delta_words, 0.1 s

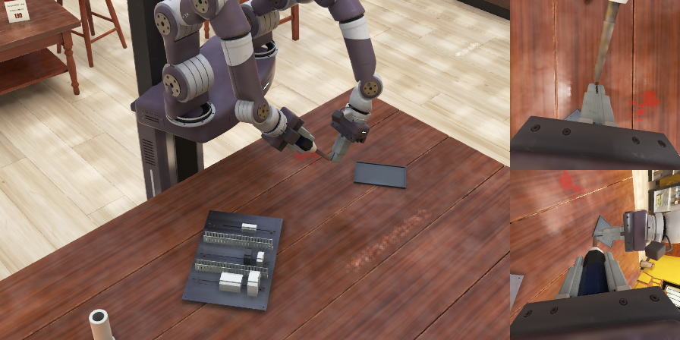R 131 1015 1340, 59 71 38, 60 -70 38, 33. L 232 1118 1409, -35 91 -23, -54 1 84, 2. Base. Camera 1218, 0 64 77, 100 -1 0

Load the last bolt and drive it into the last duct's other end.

R right 3 down 2 away 5 tipaway 0 close 32 L right 0 close 2 B500500500
